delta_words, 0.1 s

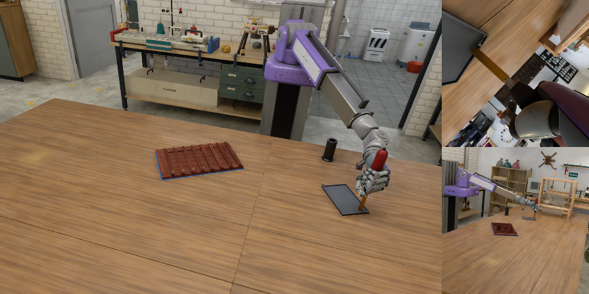R 433 541 698, -87 9 -48, 49 19 -85, 0, tips 36 64 102, 19 31 73, 5 29 74, -9 26 69, -20 28 66. Base. Camera 663, 3 52 86, 100 -5 0

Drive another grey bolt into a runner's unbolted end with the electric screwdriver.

R right 5 down 1 near 1 tipaway 0t498502499i501499496m500500500r500501498l501501486 B500500500
